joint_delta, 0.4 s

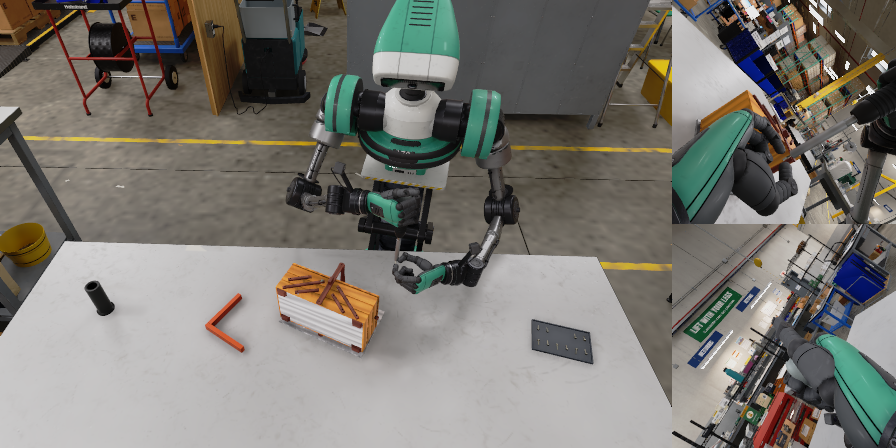R joints 45 16 -28 109 103 -46 47, 447 89 393, -51 84 20, 86 51 8, 0, tips 67 95 79, 22 34 73, 5 31 63, -11 30 61, -28 40 71. L joints 12 22 -13 104 116 -47 9, 477 36 170, -21 -96 16, -98 21 -4, 4, tips 18 -34 106, 18 -61 107, 7 -44 70, -10 -40 63, -22 -40 56. Torso joints 206. Base. Camera 1273 101 1053, -70 -19 -69, -26 97 -1

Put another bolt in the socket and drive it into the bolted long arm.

R520507513495508488515500t498500501i500501493m500503494r500502496l500500497 L505515508496494497504500t500500500i500500500m500500504r500500503l500500502 B500500500
